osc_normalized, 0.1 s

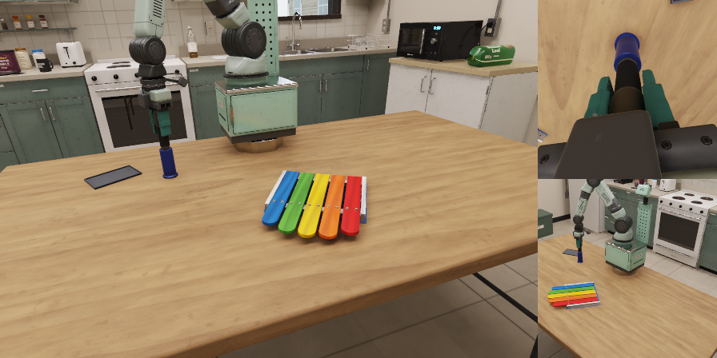R 163 -345 151, 0 -1 -100, -89 -46 0, 34. Camera 1168 -337 431, -86 28 -43, 32 95 -4

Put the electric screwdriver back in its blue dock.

[0.000, 0.000, 0.000, 0.000, 0.000, 0.000, -0.32]
